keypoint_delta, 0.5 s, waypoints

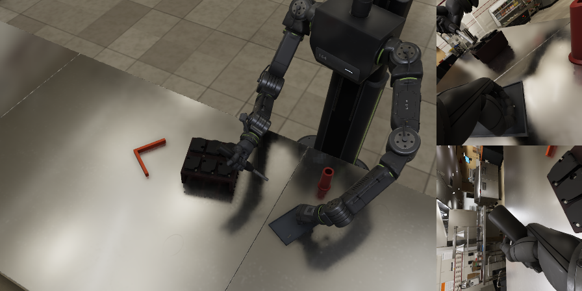R 52 1098 841, 0 -31 -95, -75 63 -20, 0, tips 30 55 86, 17 30 59, 5 29 59, -7 25 56, -18 25 53. L 297 1324 784, 6 99 11, 86 0 -51, 0, tips 15 -33 90, 16 -43 91, 6 -37 55, -8 -34 49, -18 -34 45. Base. Camera 1326, 0 76 65, 100 0 0

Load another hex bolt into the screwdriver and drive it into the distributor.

R500499501500501499500501499t498503497i501508488m500509489r499511487l500510484 L501493500503500498495500502t501498500i500502499m500500501r500500501l500500501 B500499500
